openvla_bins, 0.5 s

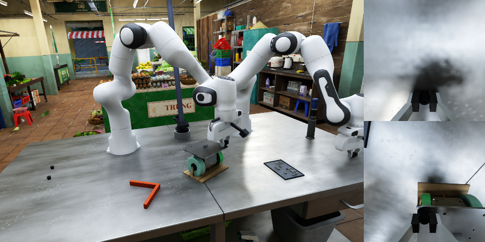R 188 94 1004, 4 95 31, -71 25 -66, 14. L 817 157 1094, 5 95 31, -97 12 -23, 15. Camera 541, -5 -95 -31

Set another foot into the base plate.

128 123 126 128 128 128 87 128 122 126 128 128 128 1
